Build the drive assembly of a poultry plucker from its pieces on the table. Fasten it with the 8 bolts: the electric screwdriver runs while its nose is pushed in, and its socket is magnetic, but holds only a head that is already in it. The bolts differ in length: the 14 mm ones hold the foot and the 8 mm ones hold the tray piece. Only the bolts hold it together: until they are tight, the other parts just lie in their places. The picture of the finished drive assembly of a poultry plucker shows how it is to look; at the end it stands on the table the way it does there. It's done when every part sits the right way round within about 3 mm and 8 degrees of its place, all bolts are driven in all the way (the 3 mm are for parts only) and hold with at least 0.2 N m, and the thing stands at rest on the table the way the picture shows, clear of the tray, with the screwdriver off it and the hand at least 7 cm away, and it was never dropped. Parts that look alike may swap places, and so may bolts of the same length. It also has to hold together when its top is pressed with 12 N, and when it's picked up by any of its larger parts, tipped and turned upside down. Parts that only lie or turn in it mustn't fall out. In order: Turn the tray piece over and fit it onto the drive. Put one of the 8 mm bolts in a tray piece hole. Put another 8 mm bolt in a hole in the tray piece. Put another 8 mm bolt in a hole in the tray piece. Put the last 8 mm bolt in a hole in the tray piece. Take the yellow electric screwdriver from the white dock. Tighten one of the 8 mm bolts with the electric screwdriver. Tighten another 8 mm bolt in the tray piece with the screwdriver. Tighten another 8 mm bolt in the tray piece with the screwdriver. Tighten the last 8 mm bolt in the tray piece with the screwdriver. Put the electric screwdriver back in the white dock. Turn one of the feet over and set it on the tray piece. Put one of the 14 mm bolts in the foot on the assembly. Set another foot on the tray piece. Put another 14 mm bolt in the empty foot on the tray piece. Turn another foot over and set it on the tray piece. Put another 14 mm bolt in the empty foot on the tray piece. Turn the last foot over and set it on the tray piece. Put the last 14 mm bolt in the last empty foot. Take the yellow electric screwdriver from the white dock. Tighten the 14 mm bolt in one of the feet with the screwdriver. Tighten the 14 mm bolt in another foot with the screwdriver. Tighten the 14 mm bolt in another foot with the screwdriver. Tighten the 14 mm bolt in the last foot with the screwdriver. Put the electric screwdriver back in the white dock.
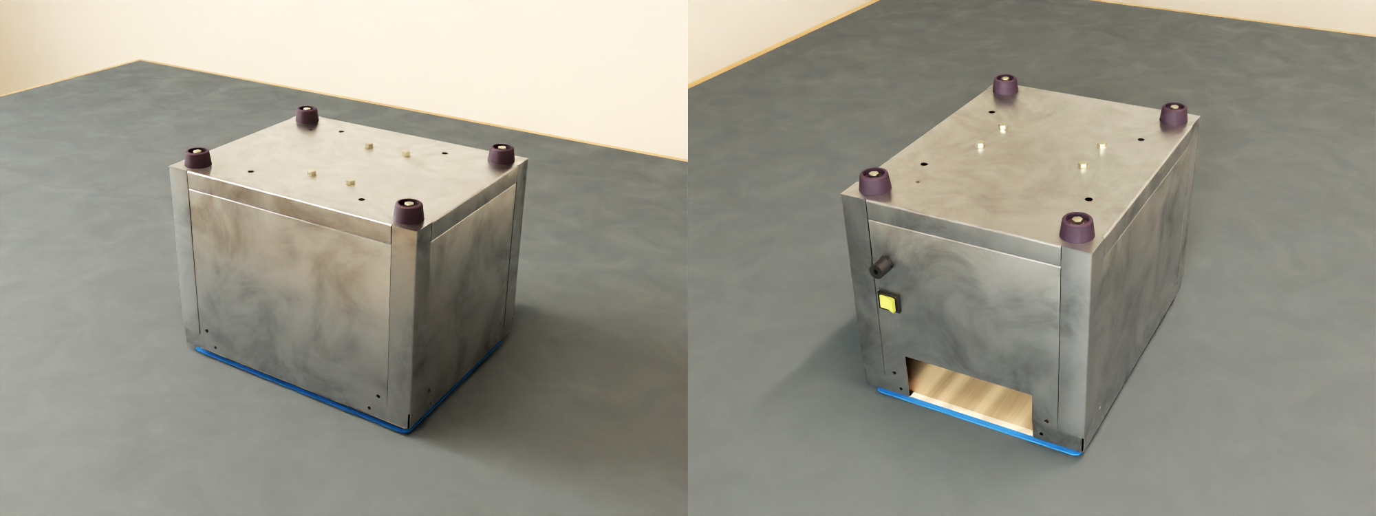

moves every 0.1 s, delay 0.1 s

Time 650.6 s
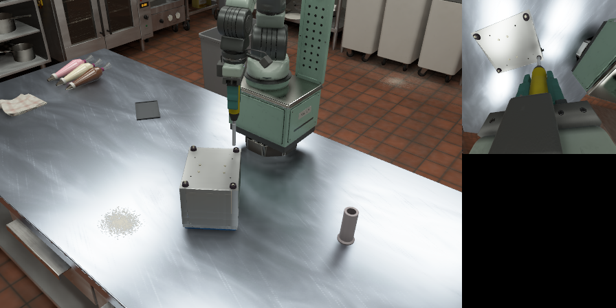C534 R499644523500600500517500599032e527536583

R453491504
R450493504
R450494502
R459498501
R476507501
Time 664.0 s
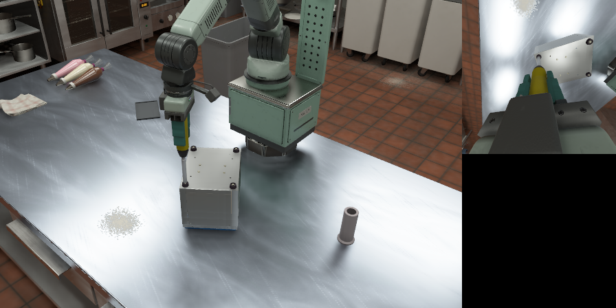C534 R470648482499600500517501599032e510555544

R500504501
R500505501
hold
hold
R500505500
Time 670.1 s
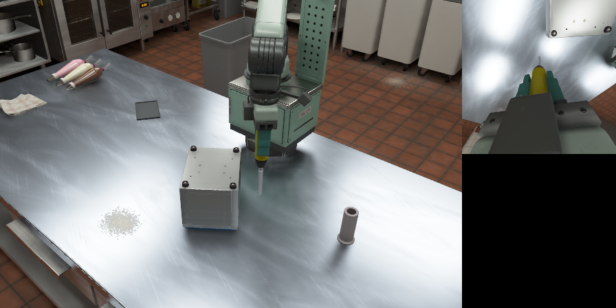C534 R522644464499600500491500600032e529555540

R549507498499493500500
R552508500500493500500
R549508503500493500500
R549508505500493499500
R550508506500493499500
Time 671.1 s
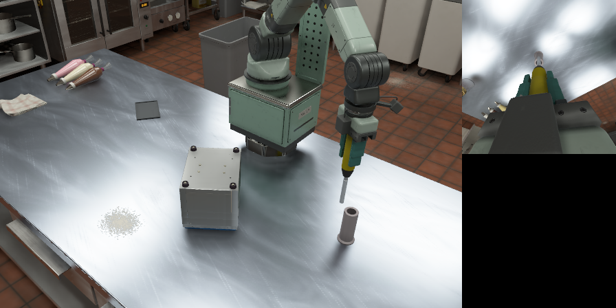C534 R575653468499600500467500594032e551559538

R513523503
R503525502
R502524500
R502529500
R502532500
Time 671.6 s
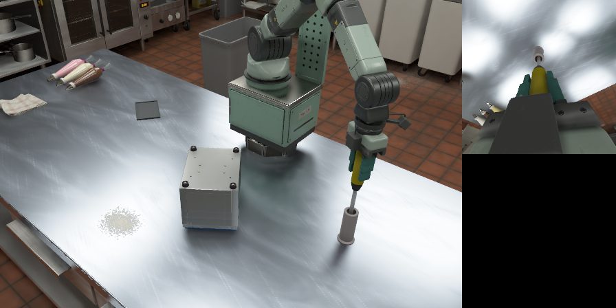C534 R581666469500600500464500593032e556564535

R501534501
R500531501
R499526501
R499521501
R499514500
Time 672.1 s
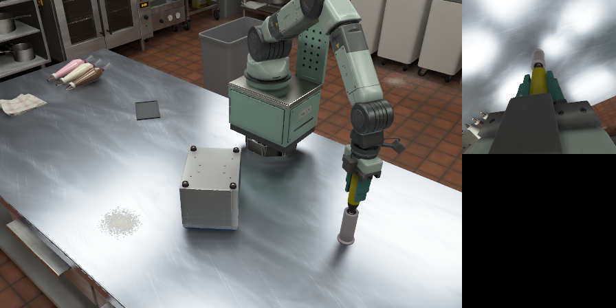C534 R581684470500600500464500593032e559573528

R500508499
hold
hold
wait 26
R500501501501500500526
hold
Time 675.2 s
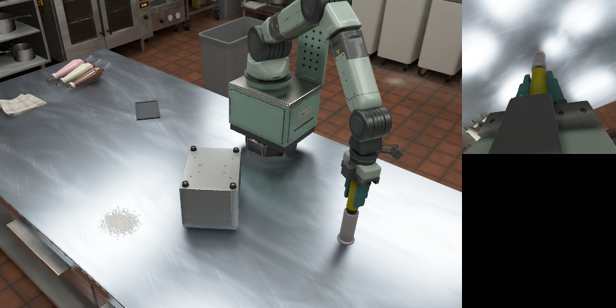C534 R581686469499600499464501593032e559574528

hold
hold
R500499500
R500495500
R499489500
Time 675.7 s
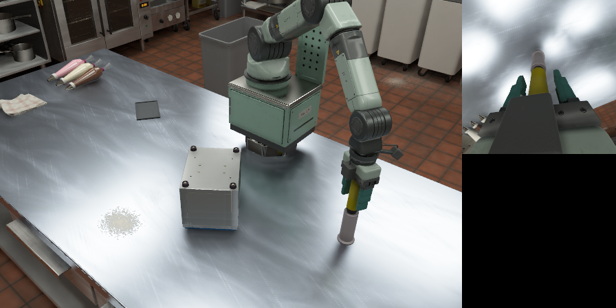C534 R581686470499600500464500593058e559575527

R499480500
R499472500
R500468499
R501467499
R500467499
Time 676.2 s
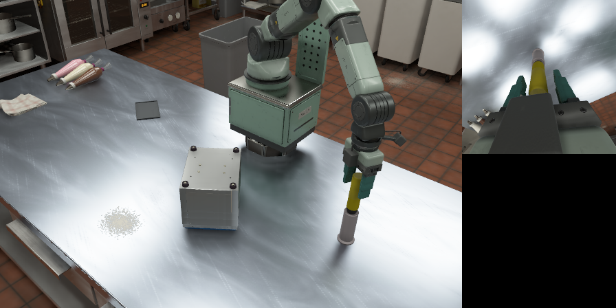C534 R581675470500600500464500593058e557569532

R499466500
R499466500
R499467502
R500474502
R500481500
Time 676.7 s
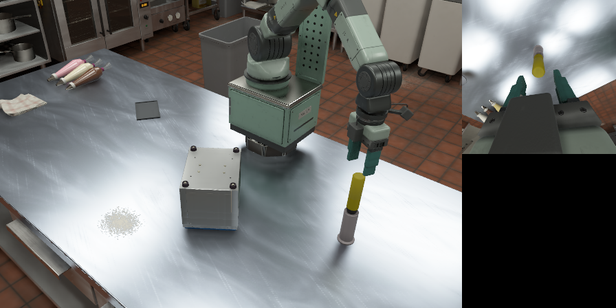C534 R581657470500600500464500593058e555561538

R500491500
R500496500
hold
R500500500
hold
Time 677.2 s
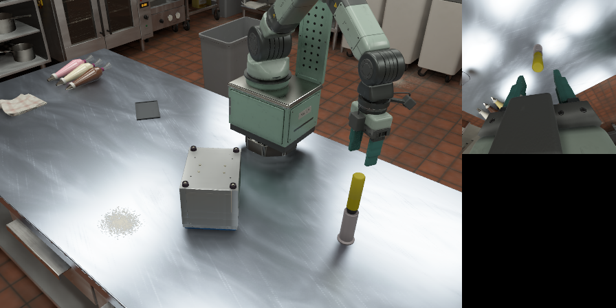C534 R581652470500600500464500593058e554560539

hold
hold
hold
hold
hold
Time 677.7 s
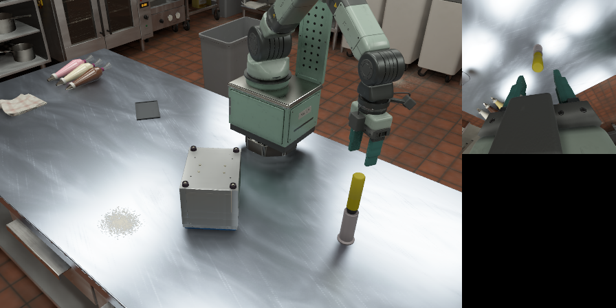C534 R581652470500600500464500593058e554560539

hold
hold
hold
hold
hold
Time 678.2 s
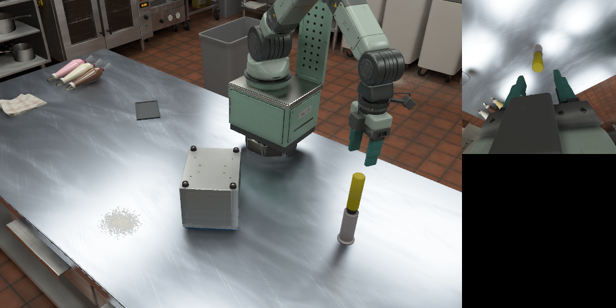C534 R581652470500600500464500593058e554560539

done
